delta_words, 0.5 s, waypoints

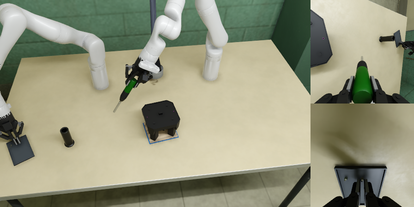R -680 1088 784, 20 93 -30, 83 0 55, 7. L -109 848 927, -49 87 -6, -86 -50 -10, 31. Camera 1121, 0 73 68, 100 1 0

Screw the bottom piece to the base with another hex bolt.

R up 2 tipaway 0 open 6 L up 1 tipaway 0 close 31
